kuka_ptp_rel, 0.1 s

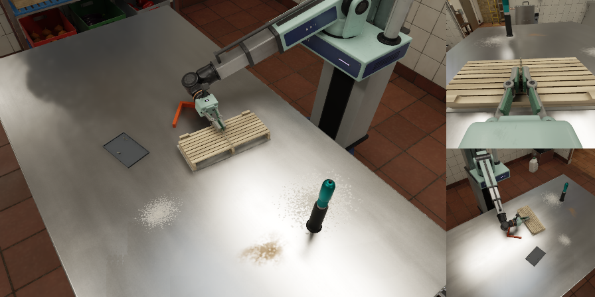R joints 15 69 104 104 80 -95 68, 678 65 62, 11 98 -15, 99 -12 0, 6. Torso joints 605. Base. Camera 1202 821 987, -38 -54 -75, -82 58 0

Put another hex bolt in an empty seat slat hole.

GRIP(0.0)
